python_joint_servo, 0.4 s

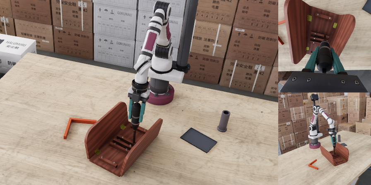R joints 3 23 103 -16 54 -8, 421 -24 176, 14 -2 -99, 14 99 0, 37. Camera 1606 226 1195, -79 -16 -59, -25 97 7
arm.servo_j([0.049, 0.395, 1.796, -0.271, 0.947, -0.148])
arm.gripper.move(0.037)

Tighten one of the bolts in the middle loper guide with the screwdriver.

arm.servo_j([0.050, 0.403, 1.800, -0.264, 0.935, -0.149])
arm.gripper.move(0.028)
